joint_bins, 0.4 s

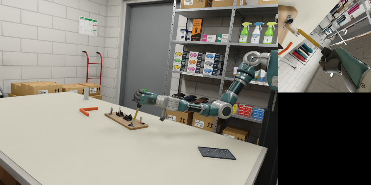R joints 24 15 34 71 -91 -25 -14, 537 -662 192, -16 -97 20, 98 -17 -5, 0, tips 35 64 103, 20 38 68, 5 37 68, -9 33 63, -22 31 60. Torso joints 700. Base. Camera 1483 64 420, -79 -58 -18, -60 79 9

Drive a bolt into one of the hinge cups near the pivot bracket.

125 131 123 120 118 121 150 0 128 128 128 128 128 128 128 128 128 128 128 128 128 128 128 128 128 128 128
